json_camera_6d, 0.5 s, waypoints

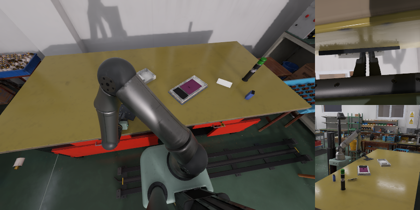R -234 66 705, -2 -51 86, -100 1 -1, 6. Base. Camera 643, 0 -55 -83
{"arm": {"position": [-0.234, 0.066, 0.705], "rotation": [0.007, 0.862, 0.507, -1.000, 0.014, -0.011], "gripper": 0.006}, "base": [0.000, 0.000, 0.000]}

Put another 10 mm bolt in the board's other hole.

{"arm": {"position": [-0.182, 0.026, 0.677], "rotation": [-0.132, 0.909, 0.395, -0.973, -0.195, 0.122], "gripper": 0.000}, "base": [0.000, 0.000, 0.000]}
